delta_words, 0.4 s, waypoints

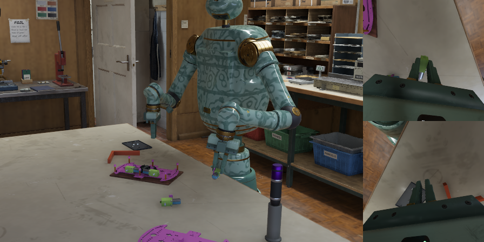R -129 547 2041, 0 100 1, -16 1 -99, 10. L 139 537 1540, -16 99 2, 95 16 -28, 18. Base. Camera 626, 0 23 97, 100 -1 0

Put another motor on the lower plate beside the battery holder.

R right 0 tipaway 0 open 1 L left 91 up 2 away 67 tipaway 2 ccw 24 tipright 2 close 18 B500500500
